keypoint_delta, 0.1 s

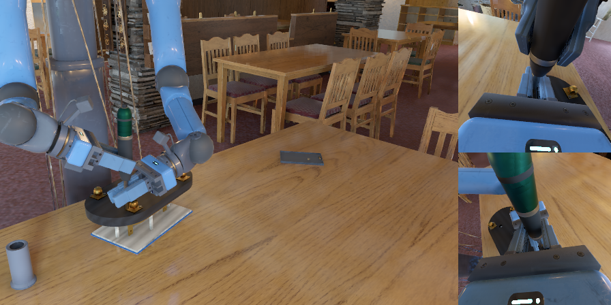R -205 357 794, 76 49 42, 47 2 -88, 30. L -224 434 781, -73 29 -62, -65 -3 76, 14. Base. Camera 573, 1 38 92, 100 -3 0

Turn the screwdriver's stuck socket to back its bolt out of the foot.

R495501496517496476489495529 L498500501514501485497500507 B500500500
